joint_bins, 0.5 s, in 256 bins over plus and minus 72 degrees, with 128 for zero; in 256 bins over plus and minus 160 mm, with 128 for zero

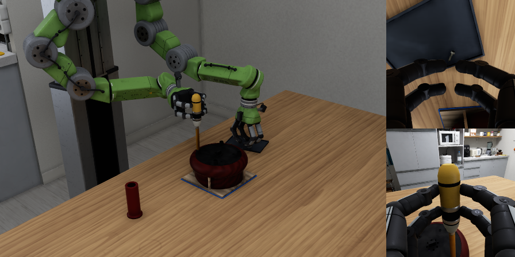R joints -54 -47 74 59 -58 -103 -142, 460 -98 249, 85 -53 0, -53 -85 -1, 22, tips 18 -20 145, 18 18 144, -18 19 144, -18 -19 145. L joints -5 -3 50 45 42 -114 -156, 519 141 28, -3 -8 -100, 94 -33 0, 10, tips 18 13 130, 18 -13 130, -18 -14 130, -18 14 130. Torso joints 732. Base. Camera 1258 -1321 883, -50 75 -43, 84 54 -4

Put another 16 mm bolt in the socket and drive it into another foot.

128 128 128 128 128 128 128 15 128 128 128 128 128 128 128 128 128 128 128 128 128 128 128 128 128 128 128 19 128 128 128 128 128 128 128 128 128 128 128 128 128 128 128 128
